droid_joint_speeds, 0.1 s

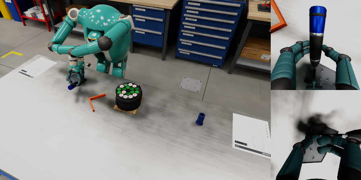R joints 54 35 -64 126 33 -96 70, 351 -45 19, 31 10 -95, 90 29 32, 0, tips 0 0 145, 12 11 108, -12 11 109. L joints 103 27 -98 98 -118 77 29, 489 -1 74, 42 13 -90, 31 -95 0, 28, tips 0 23 145, 12 -22 146, -12 -22 146. Torso joints 461. Base. Camera 1305 875 1007, -68 -31 -67, -41 91 -1

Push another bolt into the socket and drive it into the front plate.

[0.01, -0.01, 0.01, -0.02, 0.01, 0.01, -0.01, 1.00, 0.000, 0.000, 0.000, 0.000, 0.000, 0.000, 0.000, 0.000, 0.000, 0.00, 0.00, 0.00, 0.00, 0.00, 0.00, 0.00, 0.89, 0.000, 0.000, 0.000, 0.000, 0.000, 0.000, 0.000, 0.000, 0.000, 0.000, 0.000, 0.000, 0.00]
